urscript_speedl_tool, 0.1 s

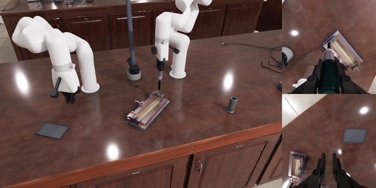R -318 569 777, 0 100 0, -97 0 24, 16. L 112 598 1133, 0 100 0, 24 0 -97, 30. Camera 839, 0 58 82, 100 0 0

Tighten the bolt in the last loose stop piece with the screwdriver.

speedl(in_tool([0.000, 0.000, 0.000, 0.00, 0.00, 0.00]), a=5) # right
rq_move(210) # right
speedl(in_tool([-0.018, -0.001, 0.016, 0.00, 0.00, 0.00]), a=5) # left
rq_move(255) # left
